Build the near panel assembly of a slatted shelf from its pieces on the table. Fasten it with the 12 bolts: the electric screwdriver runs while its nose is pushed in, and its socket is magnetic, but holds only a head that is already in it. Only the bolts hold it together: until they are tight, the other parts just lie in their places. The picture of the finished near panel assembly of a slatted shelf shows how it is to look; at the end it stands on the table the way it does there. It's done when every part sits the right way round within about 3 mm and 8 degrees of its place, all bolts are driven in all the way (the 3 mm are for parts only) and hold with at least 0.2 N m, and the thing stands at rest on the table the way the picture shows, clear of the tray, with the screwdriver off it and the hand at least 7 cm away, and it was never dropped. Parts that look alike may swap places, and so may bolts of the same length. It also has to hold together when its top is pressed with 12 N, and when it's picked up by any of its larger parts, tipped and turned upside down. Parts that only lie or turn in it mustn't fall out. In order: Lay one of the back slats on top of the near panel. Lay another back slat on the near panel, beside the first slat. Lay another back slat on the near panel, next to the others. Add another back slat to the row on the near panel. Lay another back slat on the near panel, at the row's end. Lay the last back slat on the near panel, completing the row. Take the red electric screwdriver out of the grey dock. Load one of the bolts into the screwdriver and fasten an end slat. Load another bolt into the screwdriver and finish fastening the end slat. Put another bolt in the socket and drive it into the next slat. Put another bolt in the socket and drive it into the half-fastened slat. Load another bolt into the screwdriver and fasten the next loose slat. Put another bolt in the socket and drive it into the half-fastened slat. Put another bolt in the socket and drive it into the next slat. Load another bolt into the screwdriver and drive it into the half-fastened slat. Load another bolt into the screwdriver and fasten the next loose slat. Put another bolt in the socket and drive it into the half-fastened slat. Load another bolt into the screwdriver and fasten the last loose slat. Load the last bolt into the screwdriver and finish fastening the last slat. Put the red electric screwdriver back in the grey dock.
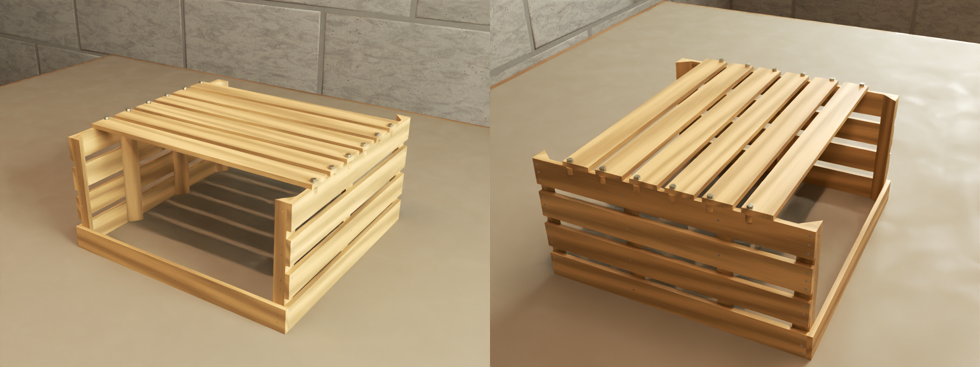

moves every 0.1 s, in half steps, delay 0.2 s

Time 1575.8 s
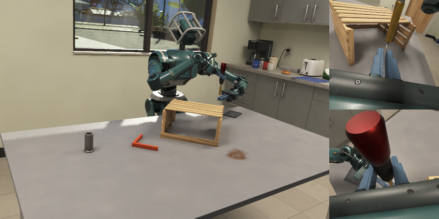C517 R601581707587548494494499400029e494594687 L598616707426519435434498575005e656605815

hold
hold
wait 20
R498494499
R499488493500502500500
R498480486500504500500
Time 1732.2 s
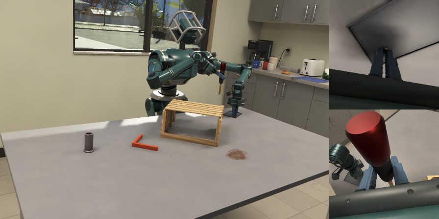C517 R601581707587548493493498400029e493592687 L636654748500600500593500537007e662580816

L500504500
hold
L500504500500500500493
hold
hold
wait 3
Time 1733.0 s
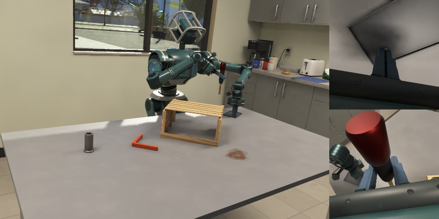C517 R601581707587548493493498400029e493592687 L636654748500600500593500537002e662580816

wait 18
L504502502
L504500502
L504496500501498498500
L504488497502496496500e500486491
R500496500 L503478490505488494500
L500474482509478491500
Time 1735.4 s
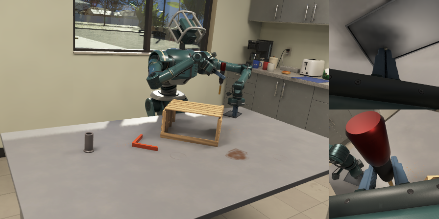C517 R601581707587548493493498400029e493592687 L636653748501600500592499538002e662579816

R499496502 L500470473514468487500
R497498501 L499464466517454484500
R498500499 L499458457516444486500
R498502499 L499460454512440490500
R498504499 L496464455508438497500
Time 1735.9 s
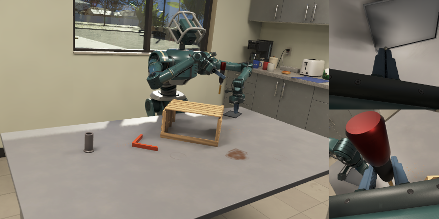C517 R601580707587548493493498400029e493592686 L637644740510598515573483566002e658575801

L491468455502438505500
L486470457496442512500
L485472463492448516500
L482474464486450522500
L481474463484450528500
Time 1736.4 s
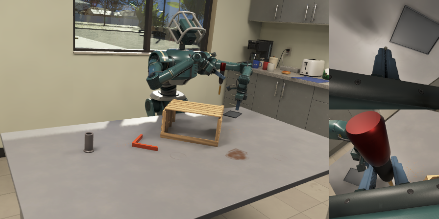C517 R600581706587548493493498400029e493592687 L634636729494598518529484595002e655574792

L476474463481452533500
L471476465478456538500
L468476466475458541500e516518539
L465476467474460543500
L466476469475464545500
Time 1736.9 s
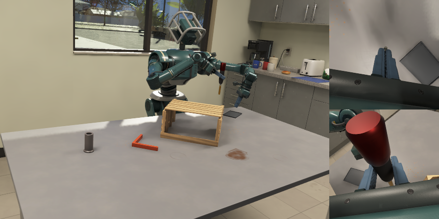C517 R600581706587548493493498400029e493592687 L628629720461592491487505599002e658578799

R500500500 L467480477476470546500
L463478479476472546500
L455476482475470550500
L447476484475470553500
L442476486476474555500
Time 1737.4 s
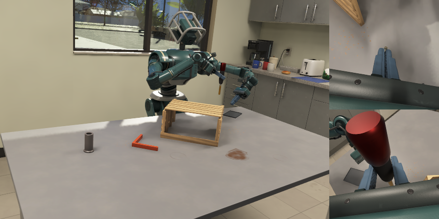C517 R600581706587548493493498400029e493592687 L617623713435562457454513588002e660588812

L437478486480478553500
L437482488486480545500
L439484487492486534500
L452484484494492521500
L467486485496496512500
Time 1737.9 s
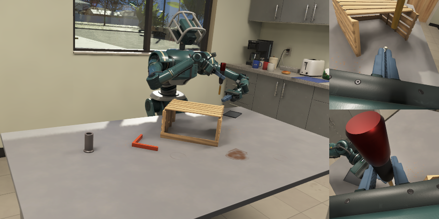C517 R600581706587548493493498400029e493592687 L601618709427523436434501575002e657602818

L480490490
L491492495
hold
L500498500
hold
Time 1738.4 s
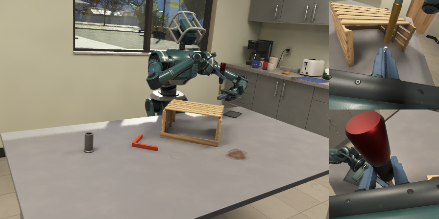C517 R600581706587548493493498400029e493592687 L596615707427518434433499574002e656603815

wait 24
L500498500
L500496500
L498494499
L499490497
L499488497
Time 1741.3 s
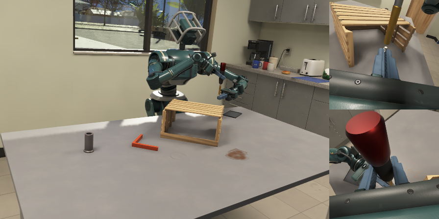C517 R600581706587548493493498400029e493592687 L596615707427518434433499574002e657603815

L499490497
L500494500
L504496502
L505498503
L504496502
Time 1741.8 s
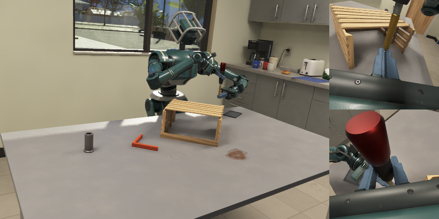C517 R600581706587548493493498400029e493592687 L597613707427519434433499574002e657602815

L504498502
hold
L500498500
hold
R497500501499498502500 Le501496498
R497498501499494502500 L500498500499506502500
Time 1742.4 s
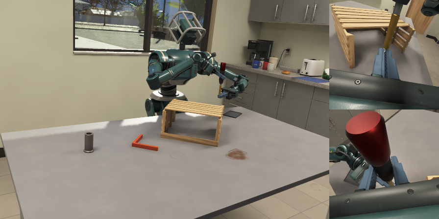C517 R601581706588548493493499400029e493593687 L597612707427519434433499574002e657602815

R497498501499486502500 L502498501499514502500
R499500502501480503500 L502500501500520500500
R499500502501474503500 L502500501500526500500
R500498504500468500500 L499496502500532500500
R500498504500466500500 L497498501500534500500
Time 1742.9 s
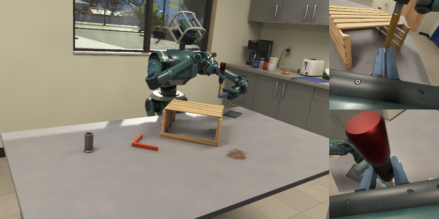C517 R600581707587549506507498400029e491593687 L597612707418518445444499583002e656603811

R499500506500466500500 L497500501500534500500
R500500509500466500500 L500500500500534500500
R499500506501466498500 L500498500500534500500
R497500505501466498500 L497498501500534500500
R497502505500470500500 L497498501500530500500
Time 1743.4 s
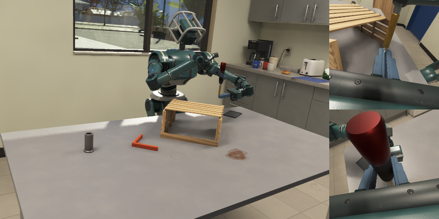C517 R600581708581549533538499408029e493594687 L597612707405519474473498596002e651603796

R498502504500474500500 L498498499499526502500
R498502504500482500500 L500498500499518502500
R499502502500490500500 L500498500500510500500
R499500502500500500500 L500496500500500500500
R503500499500512500500 L500496500499488502500e514498521
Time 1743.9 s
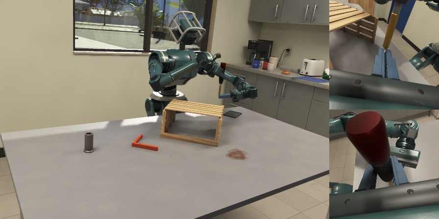C517 R600581709573548549556499417029e497595688 L597612707402519494493498600002e646601785

R504500497500520500500 L502498501499478502500
R502500496500526500500 L501498503500474500500
R503498495499532502500 L502498501500470500500
R501498494499534502500 L502496501500466500500
R501498494497534501500 L502496501499464502500
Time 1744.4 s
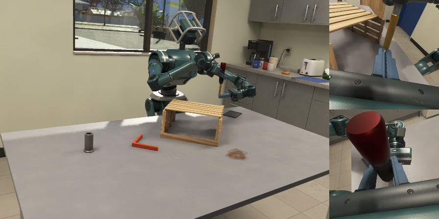C517 R600581708581548534539499408029e493594687 L597612707405519475475499597001e651602796

R501500494497536501500 L502498501499464502500
R501500494497536501500 L500496500500466500500
R499502493499532502500 L500496500500468500500
R499502493500530500500 L500496500499470502500
R500504496498526499500 L502498501499476502500
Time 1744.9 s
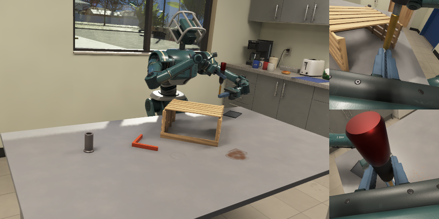C517 R601580707587548507509499400029e490591686 L597612707418519446445499584001e656602810

R499504497497518501500 L502496501499482502500
R499504497497510501500 L500496500499490502500
hold
R498504499499502502500
hold
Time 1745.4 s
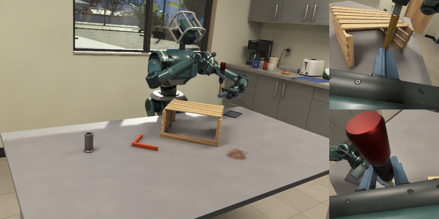C517 R601580706588548494494499400029e491591686 L597612707426519435434499575001e657601815

hold
hold
hold
R500504500
hold
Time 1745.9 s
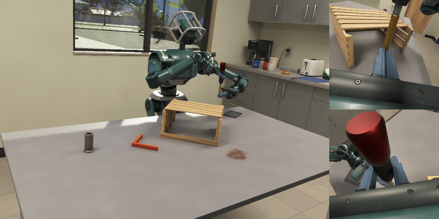C517 R600580706588547494493499400029e491591686 L597612707426518435434499575001e657601815

hold
hold
hold
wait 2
L499498502500498500500
L499500502
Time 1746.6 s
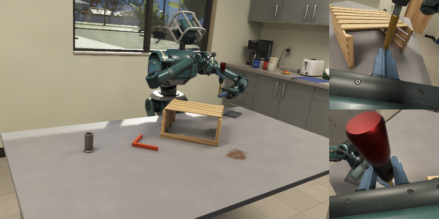C517 R600580706588548494493499400029e491591686 L597612707426518435434499575001e657601815

L500502500
hold
L498502499
L498500499
L500498500
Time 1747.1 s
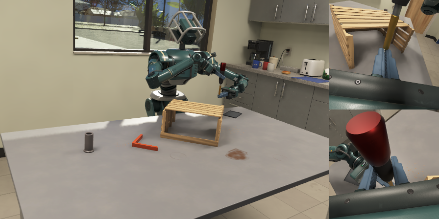C517 R600581706587548494493499400029e491591686 L597612707427519435433499575002e657601815

L502496501
L501494503
L503494504
hold
hold
